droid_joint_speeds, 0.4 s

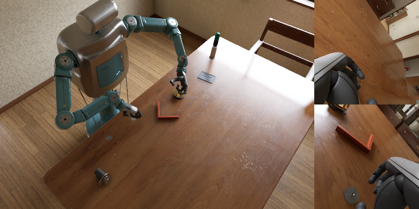R joints 63 43 -87 128 23 -69 61, 404 -85 790, 0 0 -100, 86 50 0, 28, tips 17 17 106, 16 77 108, 6 44 74. L joints 62 65 -75 101 145 -21 38, 530 170 929, 0 -100 0, -82 0 58, 29, tips 16 -17 107, 16 -77 108, 6 -43 74. Torso joints 252. Base. Camera 1080 -639 2031, -40 47 -79, 75 66 1

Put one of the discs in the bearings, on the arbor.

[0.00, 0.01, -0.02, -0.03, 0.02, 0.09, -0.08, 0.71, 0.000, 0.000, 0.000, 0.000, 0.000, 0.000, 0.000, 0.000, 0.000, 0.00, 0.00, 0.00, 0.00, 0.00, 0.00, 0.00, 0.70, 0.000, 0.000, 0.000, 0.000, 0.000, 0.000, 0.000, 0.000, 0.000, 0.000, 0.000, 0.000, 0.000]
